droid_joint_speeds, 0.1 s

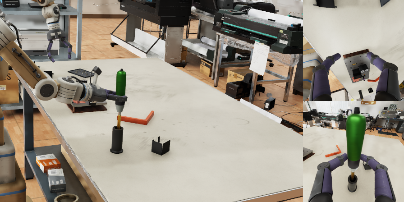R joints 42 102 -90 108 33 14 172, 418 -501 972, 91 32 -26, 33 -94 0, 27, tips 0 -21 145, 0 23 146. L joints 113 52 -118 102 -59 11 -47, 437 309 903, 17 -24 -96, 97 -13 20, 68, tips 0 43 146, 0 -42 147. Torso joints 466. Base. Camera -152 -1813 1457, 44 83 -33, 89 -44 8

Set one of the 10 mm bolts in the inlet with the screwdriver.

[1.56, 0.25, -0.70, 0.16, -0.93, 0.13, -0.08, 0.91, 0.000, 0.000, 0.000, 0.000, 0.000, 0.000, -0.06, -0.01, -0.02, -0.02, 0.05, -0.04, -0.01, 0.46, 0.000, 0.000, 0.000, 0.000, 0.000, 0.000, 0.023, 0.000, 0.000, 0.00]
